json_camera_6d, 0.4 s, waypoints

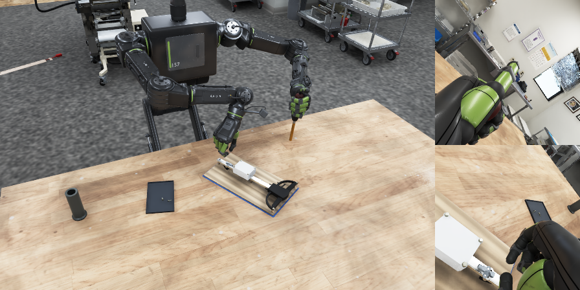R 40 32 1298, -1 79 62, -58 50 -65, 4, tips 17 33 106, 18 61 108, 6 43 74, -10 41 65, -21 39 59. L 234 -145 1177, -80 28 -54, -60 -45 66, 0, tips 67 -95 79, 21 -45 81, 5 -39 75, -12 -38 74, -29 -52 78. Base. Camera 907, 1 -79 -62
{"right": {"position": [0.040, 0.032, 1.298], "rotation": [0.814, 0.366, -0.450, -0.580, 0.495, -0.646], "gripper": 0.004, "thumb": [0.017, 0.033, 0.106], "index": [0.018, 0.061, 0.108], "middle": [0.006, 0.043, 0.074], "ring": [-0.010, 0.041, 0.065], "little": [-0.021, 0.039, 0.059]}, "left": {"position": [0.234, -0.145, 1.177], "rotation": [0.058, -0.849, -0.524, -0.603, -0.448, 0.660], "gripper": 0.000, "thumb": [0.067, -0.095, 0.079], "index": [0.021, -0.045, 0.081], "middle": [0.005, -0.039, 0.075], "ring": [-0.012, -0.038, 0.074], "little": [-0.029, -0.052, 0.078]}, "base": [0.000, 0.000, 0.000]}

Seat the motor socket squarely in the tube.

{"right": {"position": [0.040, 0.034, 1.299], "rotation": [0.816, 0.363, -0.449, -0.577, 0.498, -0.647], "gripper": 0.004, "thumb": [0.017, 0.033, 0.106], "index": [0.018, 0.061, 0.108], "middle": [0.006, 0.043, 0.074], "ring": [-0.010, 0.041, 0.065], "little": [-0.021, 0.039, 0.059]}, "left": {"position": [0.237, -0.146, 1.178], "rotation": [0.053, -0.849, -0.526, -0.602, -0.447, 0.662], "gripper": 0.000, "thumb": [0.065, -0.096, 0.080], "index": [0.022, -0.045, 0.078], "middle": [0.005, -0.040, 0.073], "ring": [-0.012, -0.038, 0.072], "little": [-0.029, -0.052, 0.077]}, "base": [0.000, 0.000, 0.000]}
